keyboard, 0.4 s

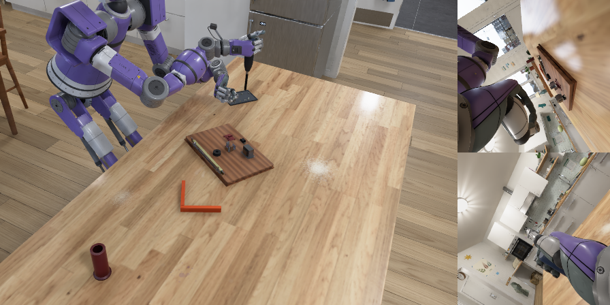R 172 609 1532, 70 -8 71, 71 -2 -70, 0, tips 67 94 80, 22 42 81, 5 40 79, -11 37 76. L 90 838 1419, 74 11 -66, 66 3 75, 0, tips 17 -39 106, 19 -51 108, 7 -45 63, -10 -44 55. Base. Camera 1717, 5 62 79, 100 -8 0

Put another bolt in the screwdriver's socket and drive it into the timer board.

L> d22 f7 w35 i2 q8 j2
